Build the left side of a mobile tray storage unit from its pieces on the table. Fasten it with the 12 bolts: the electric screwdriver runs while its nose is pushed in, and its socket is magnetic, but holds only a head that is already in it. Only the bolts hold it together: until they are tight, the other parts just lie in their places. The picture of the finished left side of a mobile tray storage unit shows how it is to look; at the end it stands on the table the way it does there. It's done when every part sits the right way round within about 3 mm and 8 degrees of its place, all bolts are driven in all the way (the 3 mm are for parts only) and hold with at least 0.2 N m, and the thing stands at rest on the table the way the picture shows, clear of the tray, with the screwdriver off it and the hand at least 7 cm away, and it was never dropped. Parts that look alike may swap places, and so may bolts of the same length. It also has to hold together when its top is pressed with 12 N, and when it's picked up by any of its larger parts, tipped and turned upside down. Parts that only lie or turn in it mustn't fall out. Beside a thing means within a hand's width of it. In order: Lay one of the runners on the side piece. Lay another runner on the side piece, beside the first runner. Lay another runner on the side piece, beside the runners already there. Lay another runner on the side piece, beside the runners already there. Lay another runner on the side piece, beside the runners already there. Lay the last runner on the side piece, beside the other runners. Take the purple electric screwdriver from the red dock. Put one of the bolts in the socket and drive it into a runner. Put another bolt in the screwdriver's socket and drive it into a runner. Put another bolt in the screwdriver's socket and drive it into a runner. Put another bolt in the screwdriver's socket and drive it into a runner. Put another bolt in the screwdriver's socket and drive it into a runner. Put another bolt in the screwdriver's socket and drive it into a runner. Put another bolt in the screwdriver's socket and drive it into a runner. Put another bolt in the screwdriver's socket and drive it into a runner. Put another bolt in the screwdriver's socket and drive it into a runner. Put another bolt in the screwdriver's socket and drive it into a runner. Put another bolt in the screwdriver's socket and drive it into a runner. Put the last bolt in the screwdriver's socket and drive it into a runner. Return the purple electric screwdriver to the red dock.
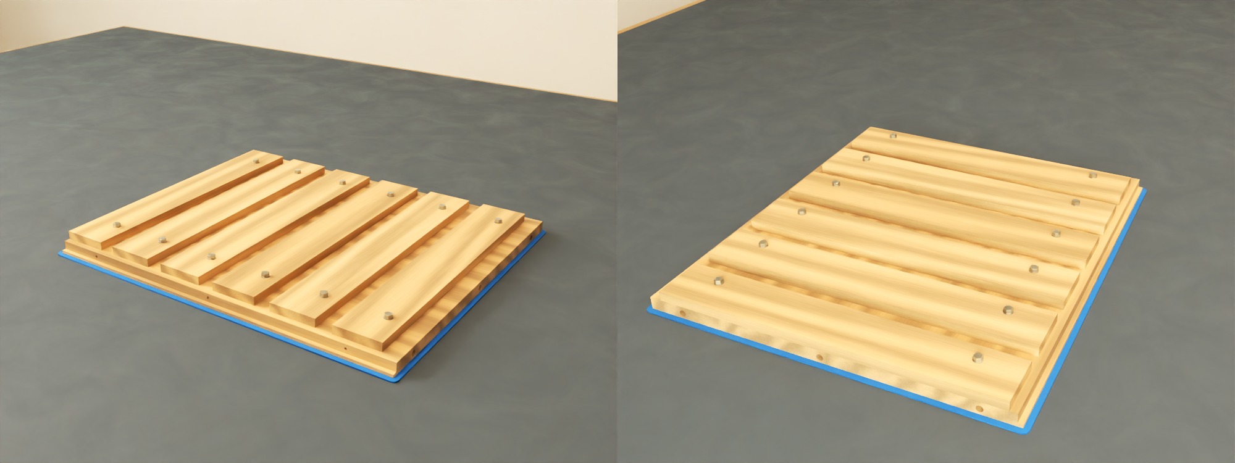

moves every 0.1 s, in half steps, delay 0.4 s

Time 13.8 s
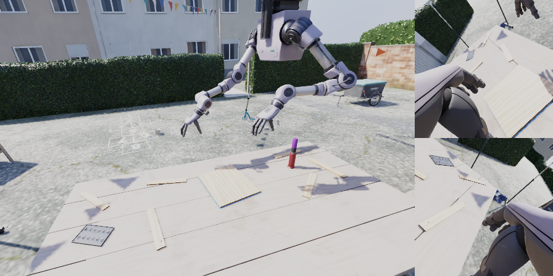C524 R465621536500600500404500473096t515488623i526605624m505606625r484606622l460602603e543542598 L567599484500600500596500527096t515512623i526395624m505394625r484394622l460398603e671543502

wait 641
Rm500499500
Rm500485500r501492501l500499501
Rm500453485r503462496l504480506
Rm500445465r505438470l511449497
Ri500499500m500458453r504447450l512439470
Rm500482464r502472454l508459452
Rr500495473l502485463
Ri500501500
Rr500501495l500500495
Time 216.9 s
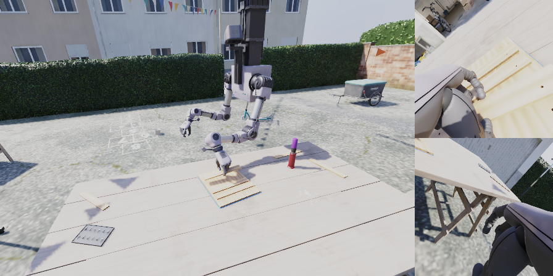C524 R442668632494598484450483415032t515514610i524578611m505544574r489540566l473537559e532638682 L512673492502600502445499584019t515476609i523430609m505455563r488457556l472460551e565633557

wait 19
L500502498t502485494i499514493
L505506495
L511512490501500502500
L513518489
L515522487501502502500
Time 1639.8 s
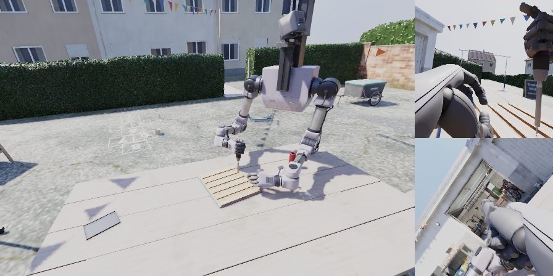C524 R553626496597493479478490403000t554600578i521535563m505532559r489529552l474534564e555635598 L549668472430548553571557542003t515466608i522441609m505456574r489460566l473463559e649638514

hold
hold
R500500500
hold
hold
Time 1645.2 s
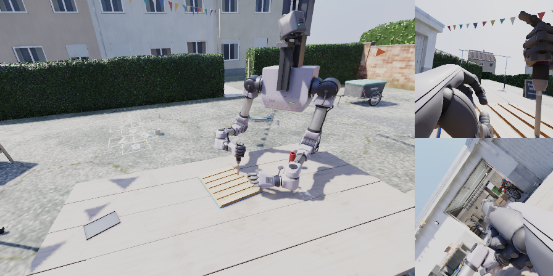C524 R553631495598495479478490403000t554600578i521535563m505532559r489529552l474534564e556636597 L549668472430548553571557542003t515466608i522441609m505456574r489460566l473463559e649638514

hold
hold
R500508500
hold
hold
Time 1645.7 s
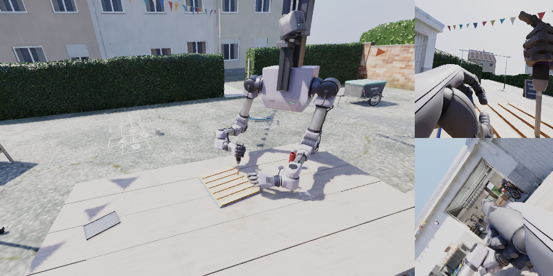C524 R553631495598494479478490403000t554600578i521535563m505532559r489529552l474534564e556636597 L549668472430548553571557542003t515466608i522441609m505456574r489460566l473463559e649638514

R498506501
hold
hold
hold
hold
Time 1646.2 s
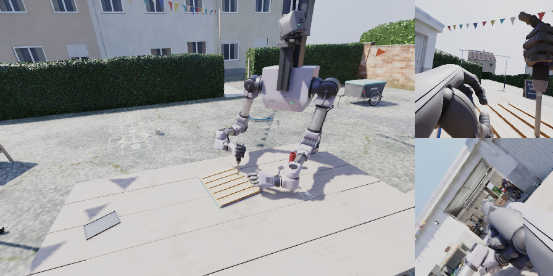C524 R553631495598495479478490403000t554600578i521535563m505532559r489529552l474534564e556636597 L549668472430548553571557542003t515466608i522441609m505456574r489460566l473463559e649638514

R498508501
Rt503499500
Rt506498501l500501497
Rt508497501
Rt508496501
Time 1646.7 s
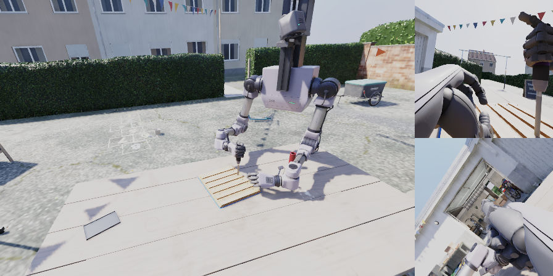C524 R553631495598495479479490403000t554600578i521534562m505532559r489529552l474534564e556636597 L549668472430548553571557542003t515466608i522441609m505456574r489460566l473463559e649638514

hold
hold
hold
R500504500t496502500
R500500500t494503499
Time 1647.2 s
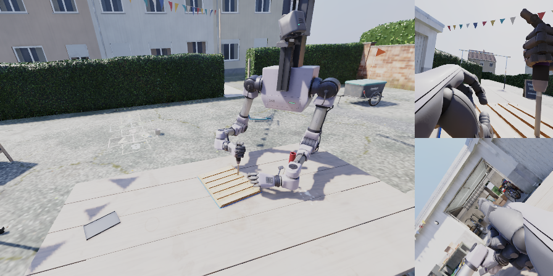C524 R553631495598495479478490403000t564596579i521535563m505532559r489529552l474534564e556636597 L549668472430548553571557542003t515466608i522441609m505456574r489460566l473463559e649638514

R500496502t493503499
R500494502t495502499
R498490500
R498482500t498501500
R499474498
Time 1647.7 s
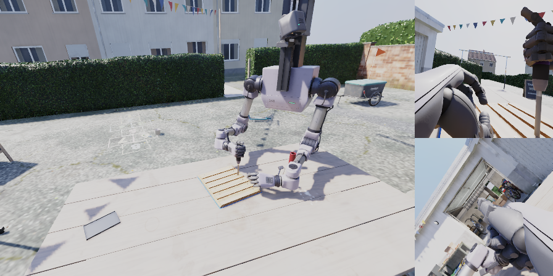C524 R553630495598495479478490403000t559598579i521535563m505532559r489529552l474534564e556636598 L549668472430548553571557542003t515466608i522441609m505456574r489460566l473463559e649638514

R500472498t498501500
R502474500
R500478502
R498486501
hold
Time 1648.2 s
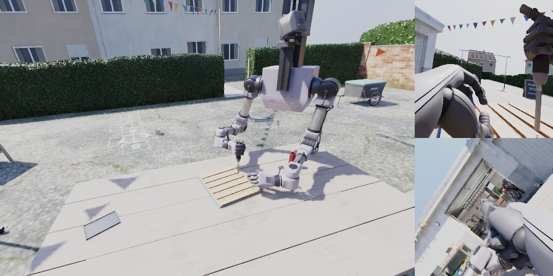C524 R553626495598493479478490403000t556599578i521534563m505532559r489529552l474534564e555635598 L549668472430548553571557542003t515466608i522441609m505456574r489460566l473463559e649638514

R500498498
hold
hold
hold
hold
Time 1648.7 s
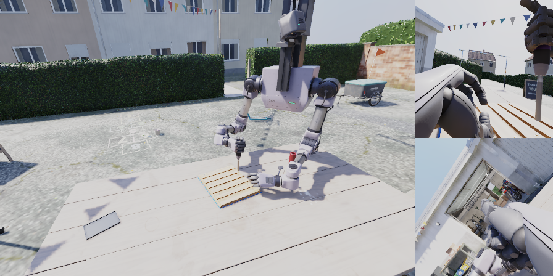C524 R553623495598493479478490403000t555600578i521534563m505532559r489529552l474534564e554635599 L549668472430548553571557542003t515466608i522441609m505456574r489460566l473463559e649638514

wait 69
Lt500501500i500499500
R500496500 L501498494498498500500t500504500i500496500
R500490498 L506496485497498497500t500508500i501493500
R503486497500498502500 L514494468494496492500t500510501i501490500
R503484495500496502500 L522490452491492487500t500511501i501489501
R502478490500496500500 L532486436488490483500t500511500i501489500
R503470488500494500500 L542482422487488478500t500511504i501489504
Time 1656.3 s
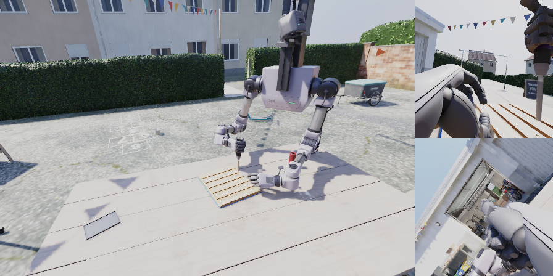C524 R553621495598493479478490403000t555600578i521534563m505532559r489529552l474534564e554635599 L550668470430549552571557542011t515472608i522436609m505456574r489460566l473463559e650638514

R506464485500494502500 L544480412485486478500t500511508i501491507
R506460483500492502500 L545478410483484477500t500512513i501489513
R506456483500492500500 L542480413483486475500t500511512i501493512
R506450485500492500500 L541480415483486475500t500509507i501493507
R507448481500492502500 L540480413483486475500t500511503i501490503
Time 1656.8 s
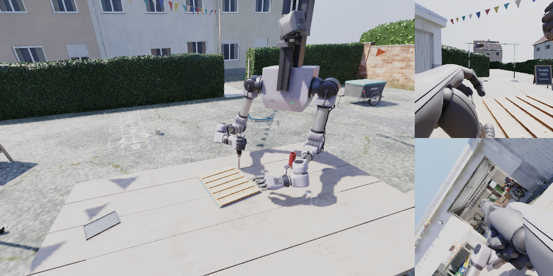C524 R554615493598494483483490402000t555600578i521534563m505532559r489529552l474534564e553636594 L558665453435564540575550543034t515487613i524420614m505456574r489460566l473463559e656639507

R507448479500490502500 L540480413483486477500t500510501i501489501
R509452482500490500500 L540480411483486477500t500510499i501487499
R506458485500492500500 L541480409483486475500t500507499
R505460487500494502500 L543482410483484475500t500505499
R506460485500494502500 L542484413483484475500
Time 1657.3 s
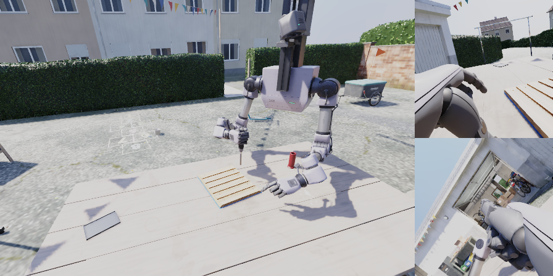C524 R556603489599494491490490401000t555600578i521534563m505532559r489529552l474534564e552636584 L569660429446582521579540546060t515505625i525403626m505456574r489460566l473463559e660638495

R505466487498494500500 L540488421483486477500
R504476491 L534488430486490480500
R501484494500496502500 L523490446489492485500
R501486494 L515494463492494490500
R501488494 L507498481495496495500
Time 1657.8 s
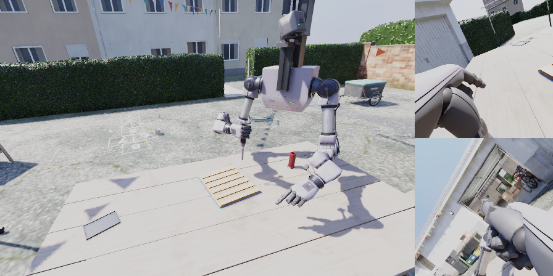C524 R558593485600493498497489401000t555600578i521534563m505532559r489529552l474534564e551636573 L581656404464593501580530551071t515512623i526395625m505456574r489460566l473463559e661634482

L504500493
hold
hold
hold
hold
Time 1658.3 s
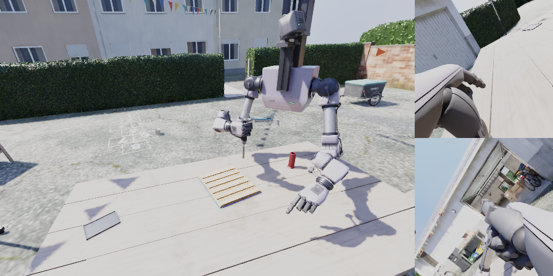C524 R558590484600494499498490401000t555600578i521534563m505532559r489529552l474534564e550636570 L584655396470595496580528553071t515512623i526395625m505456574r489460566l473463559e660633478

B495501503
B483502511
B467503521
B454505530
L506504508 B445506535
R500500500500500500500 B440506538
B442505537
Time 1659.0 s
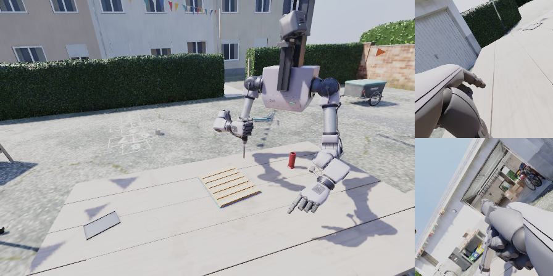C524 R562590485600494501500489401000t555600578i521534563m505532559r489529552l474534564e555636572 L590654398470595495579528554071t515512623i526395625m505456574r489460566l473463559e667633483

B449505533
B459504527
B472503518
B487502509
B491503507
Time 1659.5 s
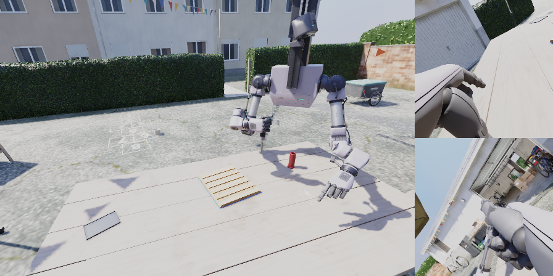C524 R594590502599493515514490402000t555600578i521534563m505532559r489529552l474534564e572636585 L634655420471595491571528565071t515512623i526395625m505456574r489460566l473463559e695633511

B482507513
B466511523
B451515533
B444517537
B442518539
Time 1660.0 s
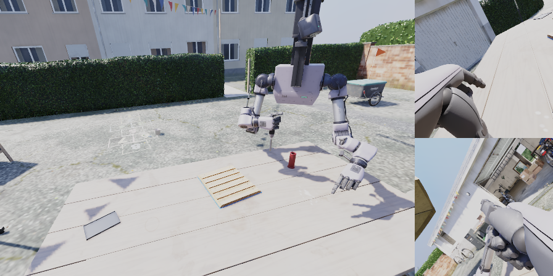C524 R602590506598493519518489402000t555600578i521534563m505532559r489529552l474534564e579635589 L645654425471595489568528568071t515512623i526395625m505456574r489460566l473463559e705633522

B446517537
B452515533
B463512525
B479507514
hold
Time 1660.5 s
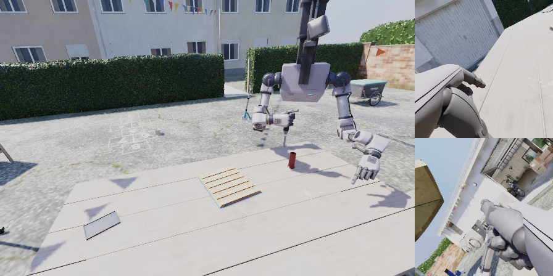C524 R634590522594493532531489406000t555600578i521534563m505532559r489529552l474534564e598636601 L688655449473595486558528576071t515512623i526395625m505456574r489460566l473463559e732633550

R495496495
hold
hold
hold
hold
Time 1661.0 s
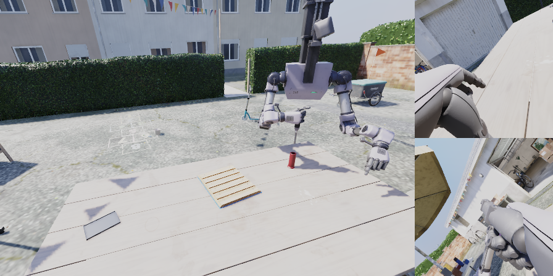C524 R645590530593493537536490407000t555600578i521534563m505532559r489529552l474534564e606636606 L703655459474595484554528579071t515512623i526395625m505456574r489460566l473463559e742633562

hold
hold
hold
hold
hold
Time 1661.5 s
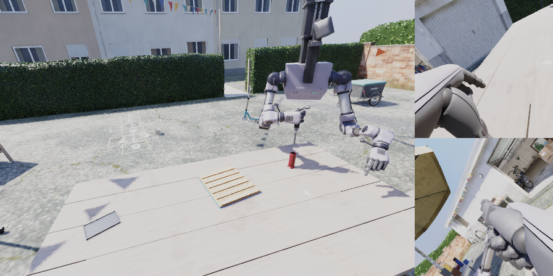C524 R645590529593493537536490407000t555600578i521534563m505532559r489529552l474534564e605636606 L702655458474595485555528579071t515512623i526395625m505456574r489460566l473463559e741633562

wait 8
R500504500
R500510500
R502520499
R502526499
R502536499500498502500
R502540499
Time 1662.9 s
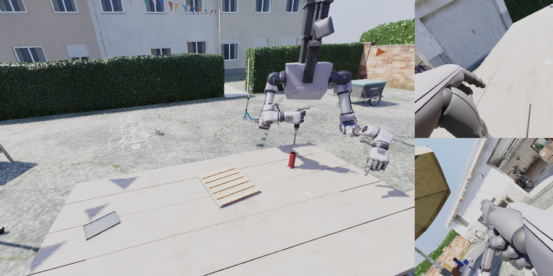C524 R645591529593493537536490407000t555600578i521534563m505532559r489529552l474534564e606636607 L702655458474595485555528579071t515512623i526395625m505456574r489460566l473463559e742633562

R502542499
R502540500500498500500
R500534500
R500532500
R500530500
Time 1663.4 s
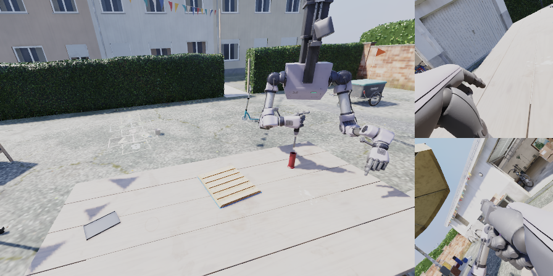C524 R645599529592493537537490408000t555600578i521534563m505532559r489529552l474534564e609637609 L702655458474595485555528579071t515512623i526395625m505456574r489460566l473463559e742633562

R500530500
R500532500
R500536500
R500540500
R500544498
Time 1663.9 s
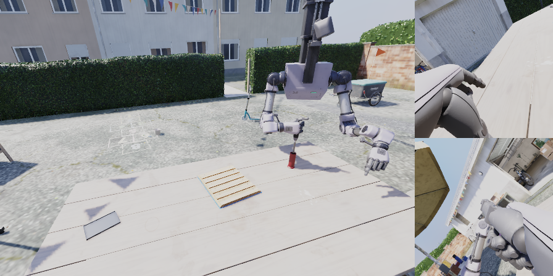C524 R646609529592493538537490408000t555600578i521534563m505532559r489529552l474534564e610637611 L702655458474595485555528579071t515512623i526395625m505456574r489460566l473463559e742633562

R500546498
R498546500
R498544500
R500536500
R500528500
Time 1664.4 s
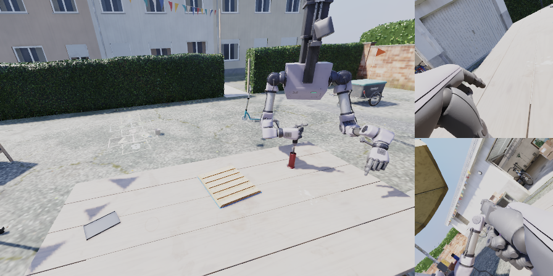C524 R646620529592492538537490408000t555600578i521534563m505532559r489529552l474534564e611637612 L702655458474595485555528579071t515512623i526395625m505456574r489460566l473463559e741633562

R500522500
R500518500
R500516500
R500514500
R500512500
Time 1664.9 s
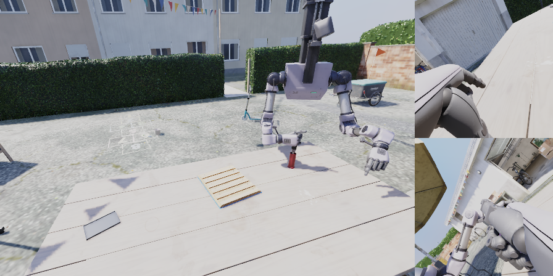C524 R646628529592492538537489408000t555600578i521534563m505532559r489529552l474534564e612638612 L702655458474595485555528579071t515512623i526395625m505456574r489460566l473463559e742633562

R500508500
R500504500
hold
hold
hold
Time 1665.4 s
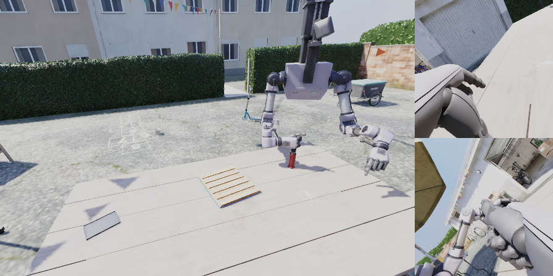C524 R646632529592493538537490408000t555600578i521534563m505532559r489529552l474534564e612638612 L702655458474595485555528579071t515512623i526395625m505456574r489460566l473463559e742633562

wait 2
Ri500501497m500502496l500501498
Rt502499500i500504510m500504512r500502514l499504505
Rt504498501i501519531m500518536r499515537l497517519
Rt509496501i502538539m500547549r497541549l494531524
Ri503543529m500545538r496549538l494528519
Rt505498501i502526512m500535517r497532517l497516508
R500502500i501512503r499512504l498508503
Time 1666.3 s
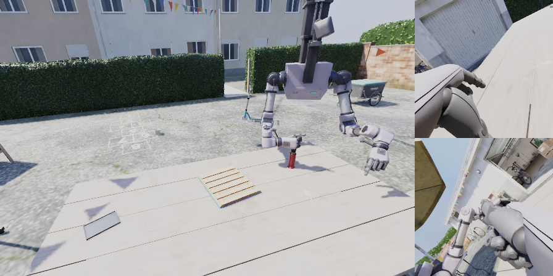C524 R645633529592493538537490408000t557599578i521538575m505535573r490531567l473538572e612638612 L702655458474595485555528579071t515512623i526395625m505456574r489460566l473463559e742633562

Ri500504501m500506501r500505501l499504501
hold
Rm500502500r500503500
hold
R499500498
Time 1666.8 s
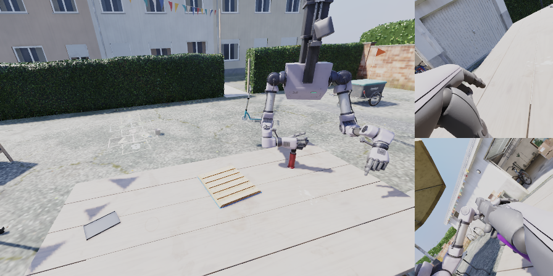C524 R645633529592493538538490408000t564596580i524579605m505583611r486576606l467568591e612638612 L702655458474595485555528579071t515512623i526395625m505456574r489460566l473463559e742633562

R497500497
R491498494
R484498490
R476500482
R466502477
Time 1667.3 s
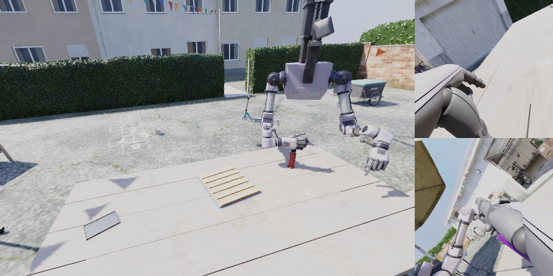C524 R645633529592493538538490408000t564596580i524580605m505584611r486578606l467569591e612637611 L702655458474595485555528579071t515512623i526395625m505456574r489460566l473463559e742633562

R458500471
R453498466
R447498462
R443500465
R438500468
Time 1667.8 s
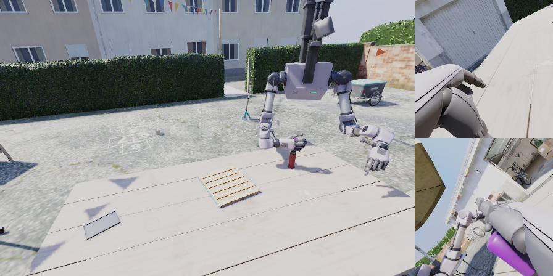C524 R638633524592493538538490408000t564596580i524580605m505584611r486578606l467569591e606636607 L702655458474595484555528579071t515512623i526395625m505456574r489460566l473463559e742633562

R435500472
R439498479
R444498484
R457500492
R472500497
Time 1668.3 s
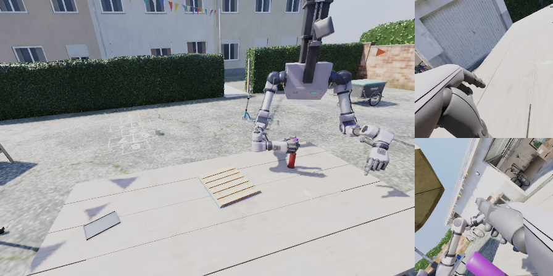C524 R623633516592493538538489408000t564596580i524580605m505584611r486578606l467569591e594630596 L702655458474595484555528579071t515512623i526395625m505456574r489460566l473463559e742633562

R485500501
hold
hold
hold
hold
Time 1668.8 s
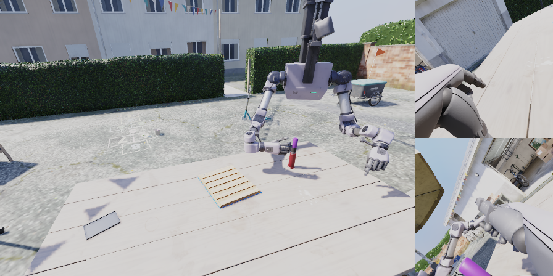C524 R613632514592493538537490408000t564596580i524580605m505584611r486578606l467569591e588625592 L702655458474595485555528579071t515512623i526395625m505456574r489460566l473463559e742633562

hold
hold
hold
hold
hold
